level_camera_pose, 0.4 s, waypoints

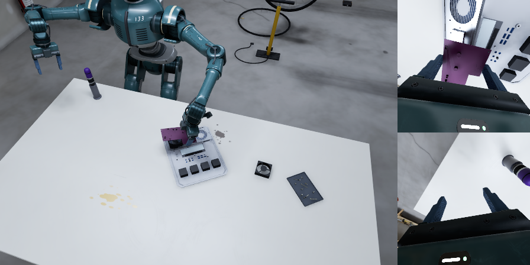R -725 868 1083, -7 97 -23, 77 20 61, 84. L -58 1028 805, -24 95 17, 24 23 -94, 90. Base. Camera 1136, 0 78 62, 100 0 0
R319717521493597477577520561084 L485757451476595517524523406090 B500500500

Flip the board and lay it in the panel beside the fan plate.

L499769444494599512530513406078
